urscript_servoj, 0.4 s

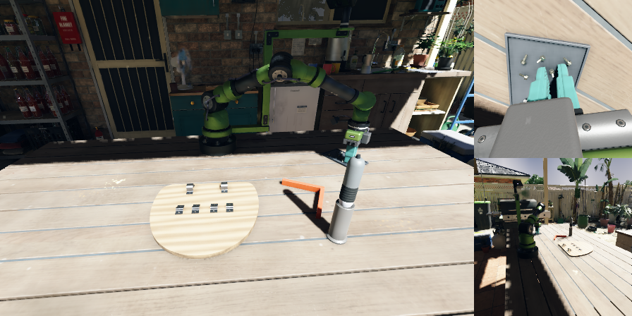R joints -48 61 40 68 -60 77 24, 195 509 19, 0 0 -100, 70 -72 0, 14. Camera 906 29 422, -88 5 -47, 7 100 -2
servoj([-0.8358, 1.0582, 0.7049, 1.1817, -1.0511, 1.3374, 0.4142])
rq_move(216)

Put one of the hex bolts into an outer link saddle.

servoj([-0.8388, 1.0682, 0.7007, 1.1779, -1.0512, 1.3293, 0.4172])
rq_move(208)
